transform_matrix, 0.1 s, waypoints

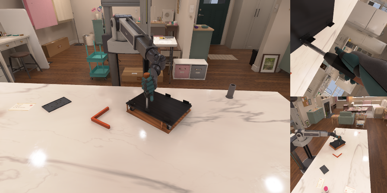R 750 204 203, 53 -81 -26, 83 56 -7, 0, tips 66 95 79, 21 40 85, 5 32 79, -11 31 74, -28 38 72. Base. Camera 1412 296 573, -85 -8 -52, -9 100 -1
matrix: -0.200 0.826 0.526 0.750 0.182 0.559 -0.809 0.204 -0.963 -0.066 -0.263 0.203; gripper: 0.000; thumb: 0.066 0.095 0.079; index: 0.021 0.040 0.085; middle: 0.005 0.032 0.079; ring: -0.011 0.031 0.074; little: -0.028 0.038 0.072
base: 0.000 0.000 0.000

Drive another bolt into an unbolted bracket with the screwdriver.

matrix: -0.213 0.821 0.530 0.752 0.187 0.567 -0.802 0.203 -0.959 -0.072 -0.274 0.201; thumb: 0.064 0.095 0.080; index: 0.021 0.039 0.079; middle: 0.005 0.032 0.072; ring: -0.011 0.032 0.069; little: -0.028 0.037 0.070
